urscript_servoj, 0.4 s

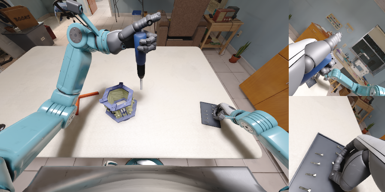R joints -20 53 10 127 24 -61 59, 398 -399 4, 7 14 -99, 89 -45 0, 0, tips 18 41 105, 19 54 107, 7 45 63. L joints 57 17 -27 104 113 -70 51, 399 -19 393, -78 -63 1, -63 77 4, 0, tips 67 -94 80, 22 -45 80, 5 -41 77. Torso joints 242. Base. Head 0 55. Camera 167 0 525, 57 0 -82, 0 -100 0
servoj([-0.3426, 0.9182, 0.1682, 2.2099, 0.4243, -1.0721, 1.0341]) # right
rq_move(255) # right
set_thumb([0.018, 0.041, 0.105]) # right
set_index([0.019, 0.054, 0.107]) # right
set_middle([0.007, 0.045, 0.063]) # right
servoj([0.9994, 0.2945, -0.4636, 1.8218, 1.9698, -1.2269, 0.8923]) # left
rq_move(255) # left
set_thumb([0.067, -0.094, 0.080]) # left
set_index([0.022, -0.045, 0.080]) # left
set_middle([0.005, -0.041, 0.077]) # left
set_torso([0.242])
set_base([0.000, 0.000, 0.0000])
set_head([0.0016, 0.9615])

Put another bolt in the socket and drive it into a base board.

servoj([-0.3800, 0.9685, 0.2954, 2.2788, 0.6911, -1.0434, 1.0041]) # right
set_thumb([0.018, 0.044, 0.104]) # right
set_index([0.020, 0.051, 0.105]) # right
servoj([1.1554, 0.2079, -0.5437, 1.8041, 1.8982, -1.1360, 1.0317]) # left
set_thumb([0.063, -0.096, 0.080]) # left
set_index([0.022, -0.046, 0.076]) # left
set_middle([0.005, -0.042, 0.072]) # left
